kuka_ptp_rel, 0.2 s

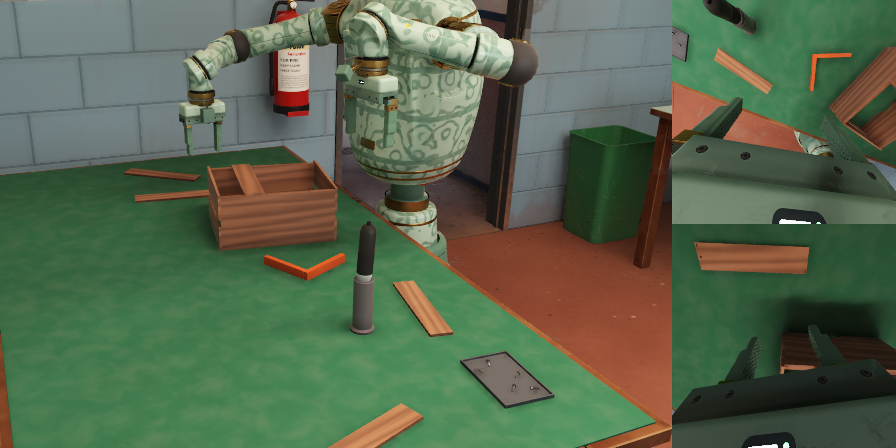R joints 77 43 -78 93 110 -108 -3, 510 -238 166, 0 0 -100, -100 7 0, 66. L joints 102 67 -81 103 141 -129 83, 450 373 337, 0 0 -100, 0 -100 0, 110. Torso joints 343. Base. Camera 1393 1532 741, -56 -74 -37, -81 59 2

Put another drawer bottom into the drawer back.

R: PTP_REL {A1 -1.05, A2 2.03, A3 -1.23, A4 -1.15, A5 -1.97, A6 3.78, A7 14.77}
